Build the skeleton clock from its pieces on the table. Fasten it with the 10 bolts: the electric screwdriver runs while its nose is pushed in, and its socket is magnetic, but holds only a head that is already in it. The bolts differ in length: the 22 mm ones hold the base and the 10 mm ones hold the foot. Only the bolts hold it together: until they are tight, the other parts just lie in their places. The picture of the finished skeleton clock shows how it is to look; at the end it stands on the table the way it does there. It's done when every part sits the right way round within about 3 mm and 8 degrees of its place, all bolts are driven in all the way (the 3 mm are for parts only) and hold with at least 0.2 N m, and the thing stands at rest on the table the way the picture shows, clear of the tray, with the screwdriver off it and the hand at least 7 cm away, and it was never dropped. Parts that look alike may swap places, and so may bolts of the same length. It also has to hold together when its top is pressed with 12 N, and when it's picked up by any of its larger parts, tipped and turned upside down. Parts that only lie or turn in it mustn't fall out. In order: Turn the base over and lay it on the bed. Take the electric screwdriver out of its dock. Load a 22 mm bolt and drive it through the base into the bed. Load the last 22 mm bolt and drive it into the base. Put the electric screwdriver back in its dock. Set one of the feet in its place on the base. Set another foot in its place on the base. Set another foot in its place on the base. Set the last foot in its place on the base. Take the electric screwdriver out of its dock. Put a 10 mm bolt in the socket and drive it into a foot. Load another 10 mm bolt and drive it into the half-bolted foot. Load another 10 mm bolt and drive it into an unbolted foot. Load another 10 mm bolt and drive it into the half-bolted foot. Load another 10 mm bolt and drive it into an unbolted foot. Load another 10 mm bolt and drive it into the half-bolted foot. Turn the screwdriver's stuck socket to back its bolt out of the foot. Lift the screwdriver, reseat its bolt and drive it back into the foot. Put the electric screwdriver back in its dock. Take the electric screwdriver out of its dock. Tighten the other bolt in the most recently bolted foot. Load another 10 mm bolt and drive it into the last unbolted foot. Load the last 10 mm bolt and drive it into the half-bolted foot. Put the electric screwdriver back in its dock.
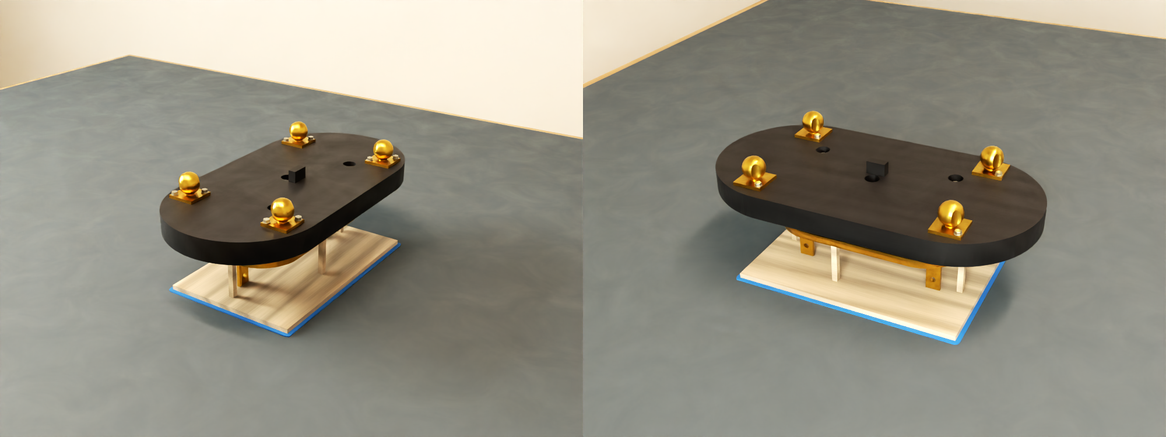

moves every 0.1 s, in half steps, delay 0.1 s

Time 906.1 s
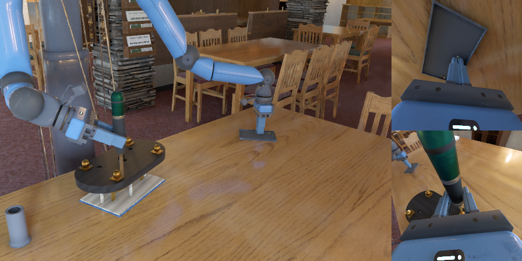C523 R459588455589543516518500402030e369573515 L574639595500600498489502599002e497562592

hold
hold
hold
R502516500
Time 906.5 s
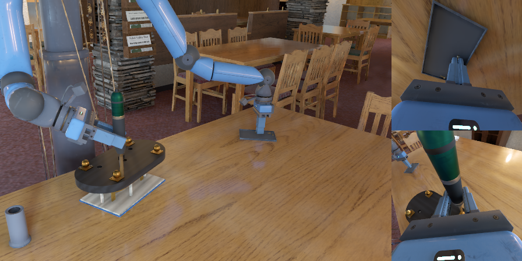C523 R459589455589543516518500402030e369573515 L574639595500600498489502599002e497562592

hold
hold
hold
hold
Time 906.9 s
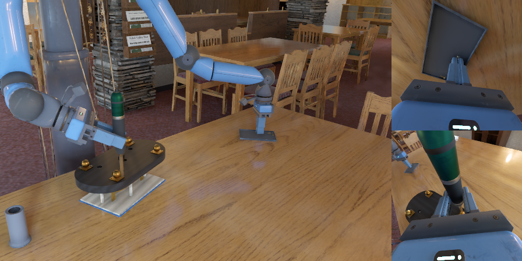C523 R459589455589543516518500402030e369573515 L574639595500600498489502599002e497562592

hold
R502516502
hold
hold
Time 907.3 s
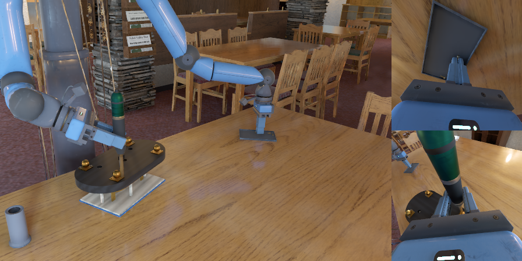C523 R459589455589543516518500402030e369573515 L574639595500600498489502599002e497562592

hold
hold
hold
hold
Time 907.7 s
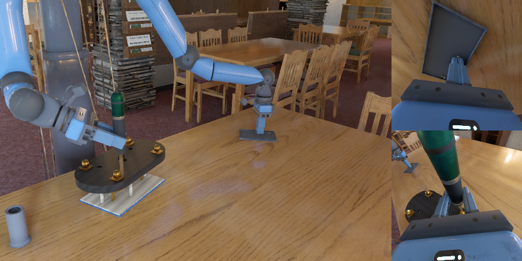C523 R459589455589543516518500402030e369573515 L574639595500600498489502599002e497562592

hold
R502516500
hold
hold
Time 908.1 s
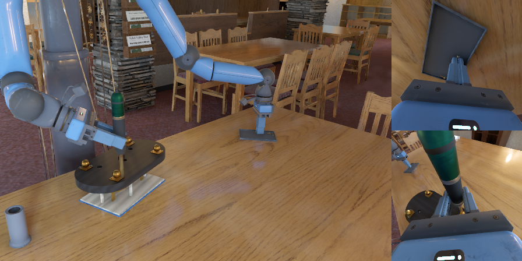C523 R459589455589543516518500402030e369573515 L574639595500600498489502599002e497562592

hold
hold
hold
hold
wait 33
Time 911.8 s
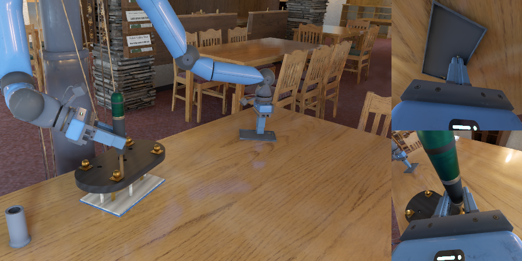C523 R459589455589543516518500402030e369573515 L574639595500600498489502599002e497562592

hold
hold
hold
hold
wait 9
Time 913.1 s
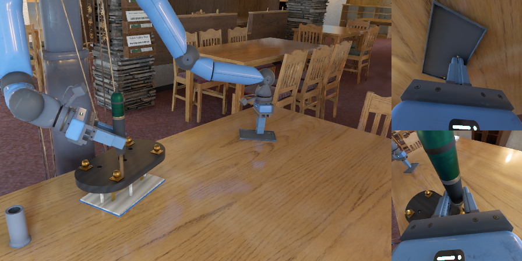C523 R459589455589543516518500402030e369573515 L574639595500600498489502599002e497562592

hold
hold
hold
hold
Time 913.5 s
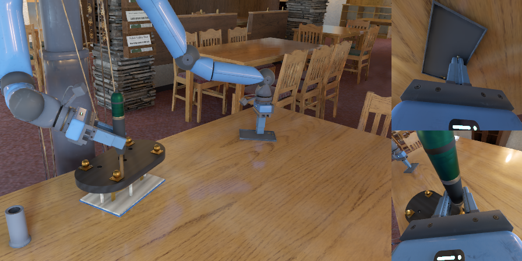C523 R459589455589543516518500402030e369573515 L574639595500600498489502599002e497562592

hold
hold
hold
hold
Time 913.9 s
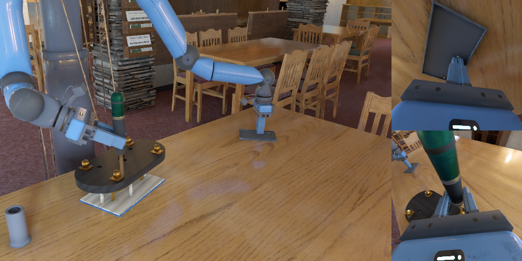C523 R459589455589543516518500402030e369573515 L574639595500600498489502599002e497562592

hold
hold
hold
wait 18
R502514500 L497498496
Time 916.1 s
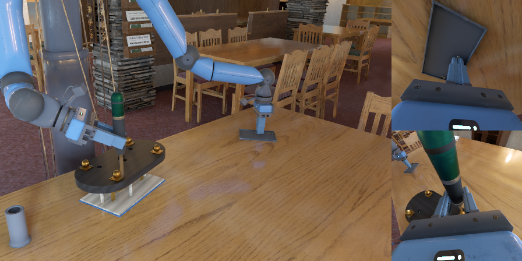C523 R459589455589543516518500402030e369573515 L574639595500600498489502599002e497562592

R502508500 L493482491498500500500
R502504500 L482468476494498501500
R502498500 L463468455486496502500
R500494500 L446470439480494503500
